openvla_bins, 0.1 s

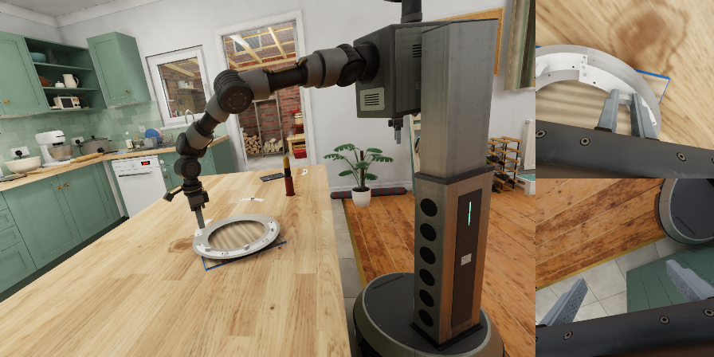R 720 -216 1432, 15 95 28, -35 31 -88, 110. L -239 163 927, 15 95 28, -37 -21 90, 17. Base. Camera 440, -15 -95 -28

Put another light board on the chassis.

128 128 128 128 128 128 255 128 133 130 128 129 129 0 128 128 128
